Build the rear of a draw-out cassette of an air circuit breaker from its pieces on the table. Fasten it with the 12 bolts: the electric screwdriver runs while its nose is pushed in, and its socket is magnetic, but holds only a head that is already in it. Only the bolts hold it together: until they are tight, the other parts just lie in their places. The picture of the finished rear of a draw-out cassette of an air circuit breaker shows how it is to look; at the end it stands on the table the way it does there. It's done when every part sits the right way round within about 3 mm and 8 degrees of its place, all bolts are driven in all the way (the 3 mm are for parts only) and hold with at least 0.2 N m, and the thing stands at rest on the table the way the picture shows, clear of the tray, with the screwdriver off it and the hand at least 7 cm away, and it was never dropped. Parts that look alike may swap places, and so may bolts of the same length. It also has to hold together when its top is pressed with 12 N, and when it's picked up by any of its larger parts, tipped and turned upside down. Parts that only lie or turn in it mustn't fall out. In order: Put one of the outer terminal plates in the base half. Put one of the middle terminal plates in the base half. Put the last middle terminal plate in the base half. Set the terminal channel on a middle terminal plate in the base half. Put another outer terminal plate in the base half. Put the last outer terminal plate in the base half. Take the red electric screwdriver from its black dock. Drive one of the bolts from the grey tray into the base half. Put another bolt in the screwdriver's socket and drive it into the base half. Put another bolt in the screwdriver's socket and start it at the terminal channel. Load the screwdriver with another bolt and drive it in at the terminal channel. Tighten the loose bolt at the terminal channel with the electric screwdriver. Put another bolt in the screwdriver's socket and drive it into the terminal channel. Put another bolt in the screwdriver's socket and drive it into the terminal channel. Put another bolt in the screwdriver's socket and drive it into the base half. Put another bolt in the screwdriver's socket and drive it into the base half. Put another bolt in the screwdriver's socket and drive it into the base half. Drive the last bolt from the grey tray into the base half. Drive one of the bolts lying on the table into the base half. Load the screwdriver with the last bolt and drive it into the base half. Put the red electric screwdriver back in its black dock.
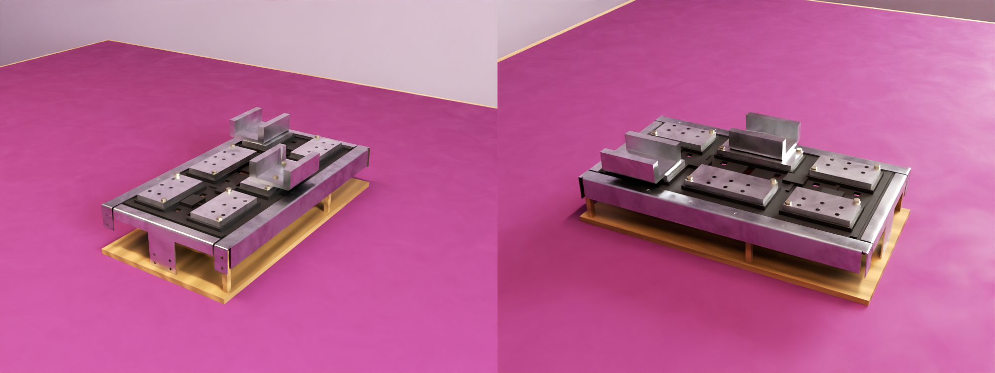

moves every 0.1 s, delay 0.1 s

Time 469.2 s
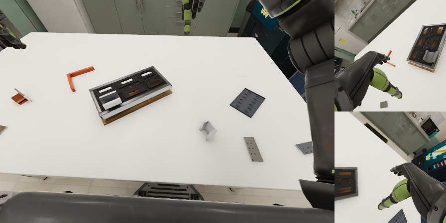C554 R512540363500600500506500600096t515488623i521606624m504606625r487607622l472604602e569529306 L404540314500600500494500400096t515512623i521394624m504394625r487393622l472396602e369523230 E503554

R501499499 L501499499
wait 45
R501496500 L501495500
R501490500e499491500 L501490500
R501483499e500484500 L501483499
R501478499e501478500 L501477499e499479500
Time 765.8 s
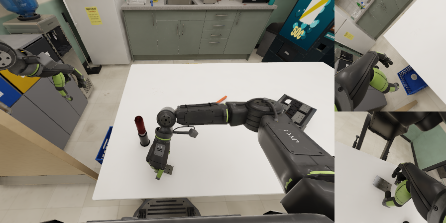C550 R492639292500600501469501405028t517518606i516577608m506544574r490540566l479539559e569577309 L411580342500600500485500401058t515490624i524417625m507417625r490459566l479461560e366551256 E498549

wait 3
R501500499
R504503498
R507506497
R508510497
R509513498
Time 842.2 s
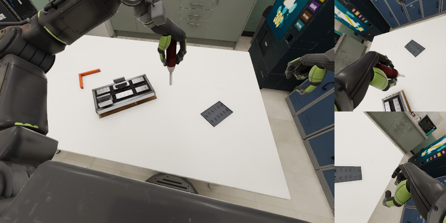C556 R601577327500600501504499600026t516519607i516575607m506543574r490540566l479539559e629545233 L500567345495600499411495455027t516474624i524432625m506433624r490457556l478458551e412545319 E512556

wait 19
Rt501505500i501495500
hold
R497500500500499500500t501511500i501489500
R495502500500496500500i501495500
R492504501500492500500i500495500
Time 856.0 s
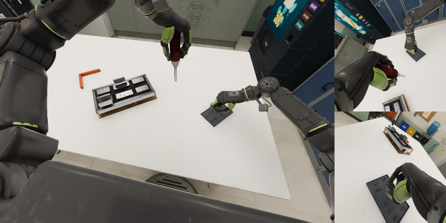C556 R557631337476596490408480533000t518541605i519554607m507545563r490543556l478542551e610584264 L504561344501600499411501455027t516475624i524432625m506433624r490457556l478458551e413543320 E512556

R489489501491508513500 L511493495500500494500
R488489502491508513500 L512495495500500493500
R487489502490508513500 L513496494500500493500
R486490501489507512500 L512497495499499494500
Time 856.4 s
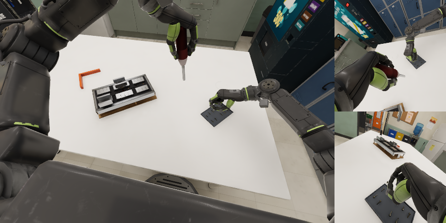C556 R552627337455587481418468548000t518541605i519554607m507545563r490543556l478542551e609587264 L509558343511599498411509455027t516475624i524432625m506433624r490457556l478458551e415544320 E512556

R486490500489507512500e496504502 L510497495499499494500
R486490501489507512500 L506497496500500496500
R487490501489507512500 L502497497500500498500
R486491501488506512500t500502499 L501497498500500499500
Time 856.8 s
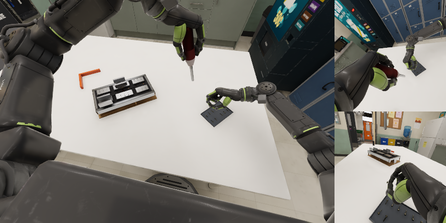C556 R545622338438574474431463562000t518541605i519554607m507545563r490543556l478542551e607590265 L514558341518598497412515454027t516475624i524432625m506433624r490457556l478458551e415546321 E512556

R486491501488506512500
R485491501488505512500t500503499i500495497
R485492500487505511500
R485492500487505511500
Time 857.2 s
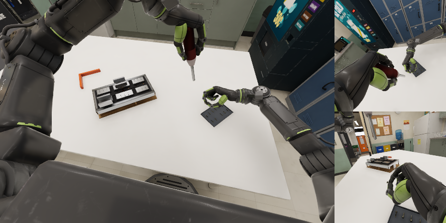C556 R539618338423556468443464574000t518541605i519554607m507545563r490543556l478542551e604593265 L514557341519598497413516454027t516475624i524432625m506433624r490457556l478458551e416546321 E512556

R486492501487504511500
R486493501486503511500
R487493501486503511500
R487493500487503511500e489513499
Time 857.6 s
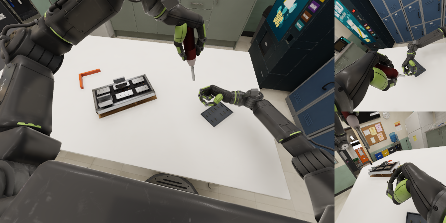C556 R532614339414535464453472584000t518541606i519554607m507545563r490543556l478542551e601597265 L514557341519598497413516454027t516475624i524432625m506433624r490457556l478458551e416546321 E512556

R488494500486502511500
R488494500486501511500e486515499
R488494500486501511500
R488495500486501511500e486513498
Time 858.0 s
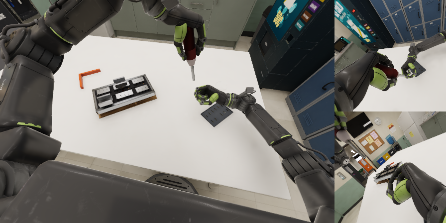C556 R527611340409512461460483590000t518541606i519554607m507545563r490543556l478542551e596602264 L514557341519598497413516454027t516475624i524432625m506433624r490457556l478458551e416546321 E512556

R488493500486500511500e484513498
R488494499488500509500e483514498
R489495499490500508500
R493496500493500506500i501495497
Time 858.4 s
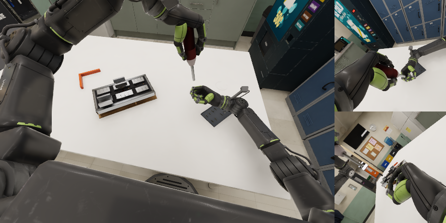C556 R522608340408490462462495592000t518541606i519554607m507545563r490543556l478542551e590608262 L514557341519598497413516454027t516475624i524432625m506433624r490457556l478458551e416546321 E512556

R496497500496499503500
R498497499
R499497499499500500500t500503499
hold
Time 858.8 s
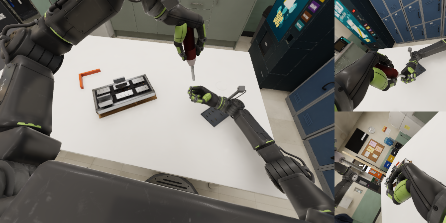C556 R520607340409482462461500592000t518541606i519554607m507545563r490543556l478542551e588610263 L514558341519598497413516454027t516475624i524432625m506433624r490457556l478458551e416546321 E512556

hold
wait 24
L500499499
L501501499500499502500
L503504499500497504500
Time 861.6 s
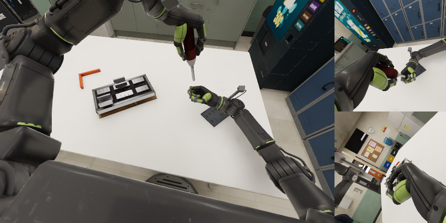C556 R520607340409481462462500592000t518541606i519554607m507545563r490543556l478542551e589610262 L515558341519598497413516454027t516475624i524432625m506433624r490457556l478458551e416546321 E512556

L508511499499492507500
L512519500499488511500
L514524501499487514500
L514524501500487513500
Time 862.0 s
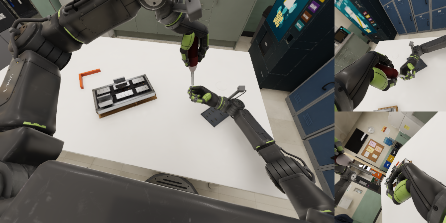C556 R520607340409481462462500592000t518541606i519554607m507545563r490543556l478542551e589610262 L518565341506600497418503443027t516475624i524432625m506433624r490457556l478458551e422544323 E512556

L510519500500490509500
L505511499500495505500e513495502
Re497503500 L501504499501498503500
L500501500t500487497
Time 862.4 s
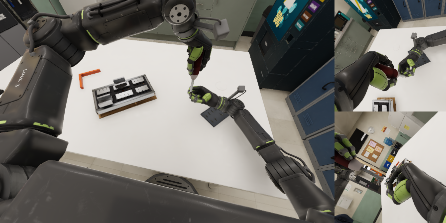C556 R520607340409481462462500592000t518541606i519554607m507545563r490543556l478542551e588610262 L521573342494600497426493433027t516474624i524432625m506433624r490457556l478458551e431542324 E512556

L499500499500500500500
hold
hold
hold
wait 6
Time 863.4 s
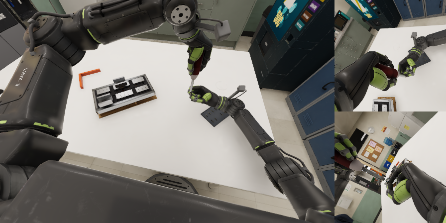C556 R520606340409481462462500592000t518541606i519554607m507545563r490543556l478542551e588610262 L521573342494600497426493433027t516474624i524432625m506433624r490457556l478458551e431541324 E512556

hold
hold
hold
hold
hold
hold
L500498499
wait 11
Lt501487497
hold
hold
hold
Li499505499
hold
hold
R499498499501500500500
R499496501
R499494502501500499500
R500493502502500499500
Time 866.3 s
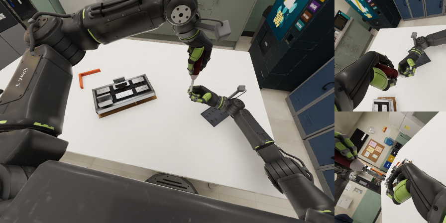C556 R520606341409482462462499592000t518541606i519554607m507545563r490543556l478542551e588610263 L521573342494600497426493433027t516474624i523432625m506433624r490457556l478458551e431541324 E512556

R500495501502500499500
R500496500
hold
R499498499
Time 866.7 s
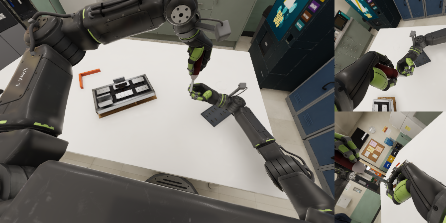C556 R520604341409483462462498592000t518541606i519554607m507545563r490543556l478542551e588609264 L521573342494600497426493433027t516474624i523432625m506433624r490457556l478458551e432541324 E512556

R498498499
R498497498
hold
R501498498
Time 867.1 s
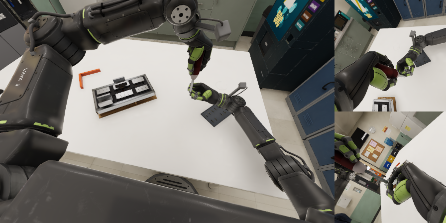C556 R520603341409483462462498592000t518541606i519554607m507545563r490543556l478542551e588609263 L521573342494600497426493433027t516475624i523432625m506433624r490457556l478458551e431541324 E512556

hold
R501498500
hold
R498498500
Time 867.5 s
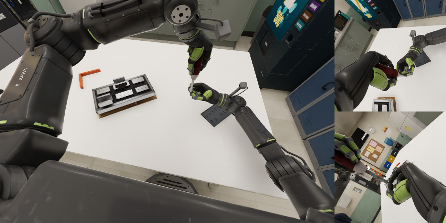C556 R520603341409484462462498592000t518541606i519554607m507545563r490543556l478542551e588609263 L521573342494600497426493433027t516474624i523432625m506433624r490457556l478458551e431541324 E512556

hold
R498497498
R499497497
R501497498 Lt500487496
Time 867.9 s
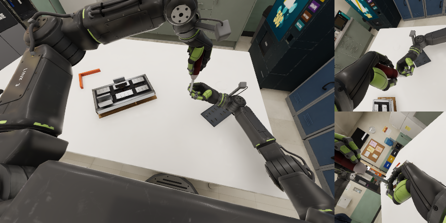C556 R520603341409484462462498592000t517541606i519554607m507545563r490543556l478542551e588609263 L521573342494600497426493433027t516474624i523432625m506433624r490457556l478458551e432541324 E512556

hold
hold
R499499500
R499500500
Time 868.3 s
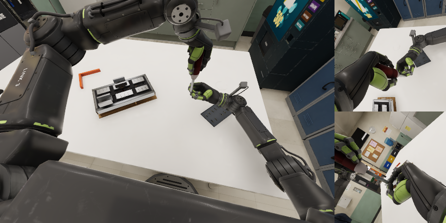C556 R520603341409483462462498592000t517541606i519554607m507545563r490543556l478542551e589609263 L521573342494600497426493433027t516474623i523432625m506433624r490457556l478458551e432541324 E512556

R499501499 Lt500487497
R499502499
R499502499
hold
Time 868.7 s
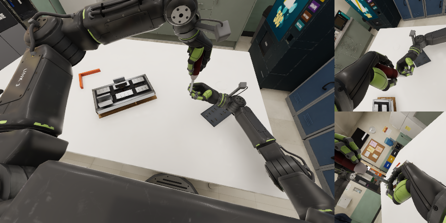C556 R520603341409483462462498592000t518541606i519554607m507545563r490543556l478542551e588609263 L521573342494600497426493433027t516474624i523432625m506433624r490457556l478458551e431541324 E512556

hold
R500500499
hold
hold
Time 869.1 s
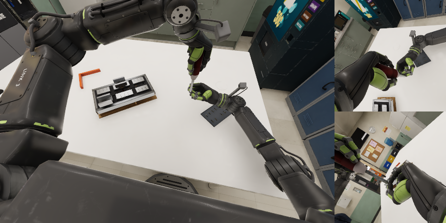C556 R520604341409484462462498592000t518541606i519554607m507545563r490543556l478542551e588609263 L521573342494600497426493433027t516474624i523432625m506433624r490457556l478458551e431541324 E512556

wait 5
Rt499503499
hold
hold
hold
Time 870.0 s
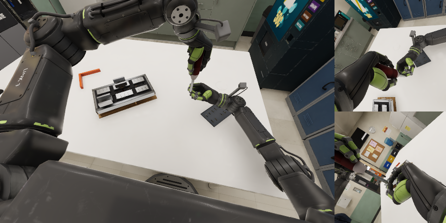C556 R520604341409484462462498592000t518541606i519554607m507545563r490543556l478542551e588609263 L521573342494600497426493433027t516474624i523432625m506433624r490457556l478458551e431541324 E512556

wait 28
Rt500503499
hold
hold
hold
hold
hold
hold
hold
hold
hold
hold
Lt501487496
Rt500502499i501496497
Rt500501500i500499499
Rt500499500i500501500 Lt501487497
Rt500497500i500503500
Rt500494501i499505500
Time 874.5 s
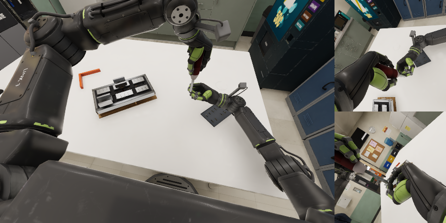C556 R520604341409484462462498592000t518541606i519554607m507545563r490543556l478542551e588609263 L521573342494600497426493433027t516474623i523432625m506433624r490457556l478458551e431541324 E512556

Rt500495500m500499502r500499502l500499501
R499499499t500496500i499503500m500499506l500498504
Rm500498507r500498506l501497504
Ri500501500m500499507r500499504l501499505
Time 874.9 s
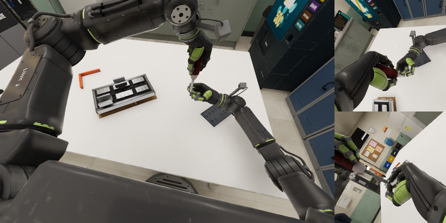C556 R520604341409484462462498592001t518535606i518559607m507544565r490542558l478541552e588609263 L521573342494600497426493433027t516474624i523432625m506433624r490457556l478458551e431541324 E512556

Rm500500503l500500503
Rm500500502r500500502l500500503
Rm500500502r500500502l500499502
R500499499r500500502l501499502
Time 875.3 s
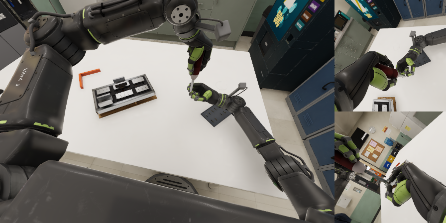C556 R520604341409484462462498592002t518534606i518560607m507543571r490541562l478540557e588609263 L521573342494600497426493433027t516474624i523432625m506433624r490457556l478458551e432541324 E512556

R501499499m500500502r500500502
R503500500t500503500i500497500m499501502r500500503l500500501
R508503501503500498500t500502499i500498499m499501501r500500501 L500497499
R513506502507501495500t500503499i500497499m500501498r500500498l500501498 L499496499
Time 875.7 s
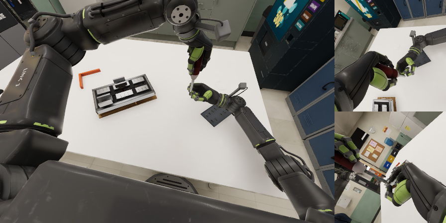C556 R520604342409484462462498592002t518535606i518560607m507543573r490540565l479539559e588609264 L521573342494600497426493433027t516474624i523432625m506433624r490457556l478458551e432541324 E512556

R520508503516501488500t501504498i501497498m500500497 L494495500
R524509503525500482500t500503499l501500498 L488494501
R525512502532497477500t500501500i500499500e513481511 L475496502500502500500
R525516500536495474500t499496501i499503501m500500502r500500502l500500501 L463499503500503500500
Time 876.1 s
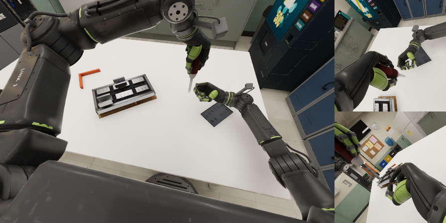C556 R528609343408507462461484591000t518539604i519556606m506543571r490540563l479539557e590606265 L519572342494600497426493433027t516474624i523432625m506433624r490457556l478458551e429541324 E512556

R524518499536492473500t500493502i499506502l500500502 L454502505500503500500
R522520498535489472500 L450503505500503500500e455508484
R520521497534486471500t500496501m500501502r500500502l500500502e511483506 L448505505500503500500
R519522496532483470500 L447505506500503500500
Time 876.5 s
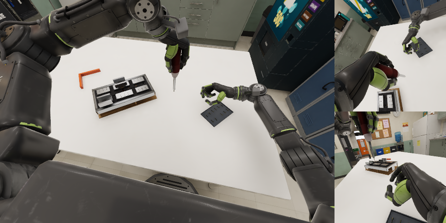C556 R540619343426561470440460569003t518533606i518561607m506543573r490540565l479539559e596599268 L501573345494600498423494437027t516474624i523432625m506433624r490457556l478458551e412544319 E512556

R518521496529482469500 L448505506
R515524495525481469500 L448508506499502501500
R512521496520483473500 L449508505499503501500
R508518497515486479500 L450509504500503500500
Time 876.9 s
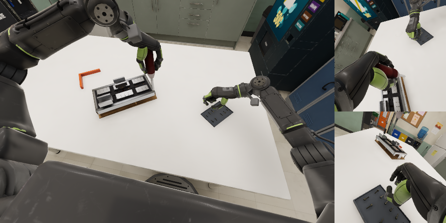C556 R549631343469595491410473533006t518532606i518562608m506544574r490540566l479539560e601593269 L478577348494600498421494439027t516474624i523432625m506433624r490457556l478458551e394549309 E512556

R505512497508492487500 L450510505500503500500
R503505498504497494500 L449511506500503501500
R501501499 L450513506500503500500
R500500499500500500500 L452516506500503500500
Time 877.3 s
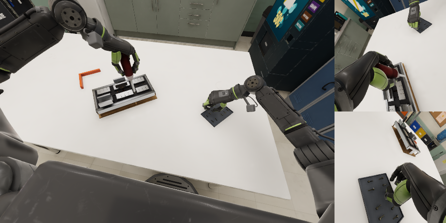C556 R553637343491600502402490517006t518532606i518562608m506544574r490540566l479539560e602592269 L456582351493600498418493443027t516474624i523432625m506433624r490457556l478458551e381552296 E512556

L458518505
L465518503500502501500
L476513502
L487507501
